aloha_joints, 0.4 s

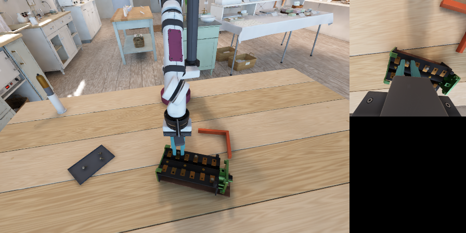R joints 9 40 93 -15 55 169, 438 -67 88, 0 0 -100, 21 98 0, 15. Camera 762 -117 539, -74 10 -66, 17 98 -4
[0.150, 0.703, 1.618, -0.258, 0.953, 2.951, 0.19]

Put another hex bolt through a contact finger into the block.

[0.153, 0.688, 1.613, -0.266, 0.977, 2.949, 0.28]
